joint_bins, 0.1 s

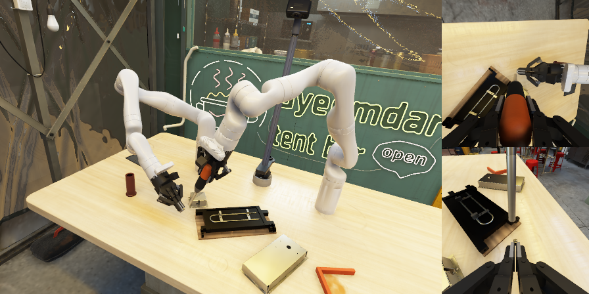R joints -51 64 -55 113 -10 24 105, 493 -199 848, 13 78 -61, 99 -17 0, 2. L joints 25 37 -12 65 -15 70 -20, 510 -81 1042, -8 -39 -92, -16 -90 40, 35. Camera 1173 251 1484, -83 -36 -42, -43 90 8

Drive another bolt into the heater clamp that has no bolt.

128 128 128 128 128 128 128 0 128 128 128 128 128 128 128 76
